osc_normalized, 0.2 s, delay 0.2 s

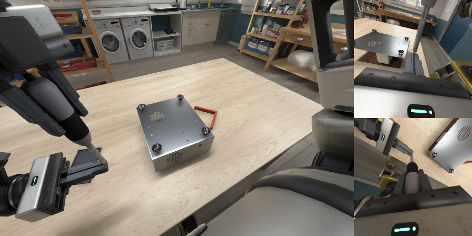R 305 47 368, -9 -9 -99, 71 -70 0, 31. L 308 60 208, -4 -99 -14, -100 4 -1, 2. Base. Head -27 45. Camera 112 -37 500, 63 -33 -71, -46 -89 0

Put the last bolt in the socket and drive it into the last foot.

[0.003, -0.001, 0.001, 0.002, 0.003, 0.227, 0.99, 0.000, 0.000, 0.000, 0.000, 0.000, 0.000, 1.00, 0.000, 0.000, 0.000, 0.000, 0.000]
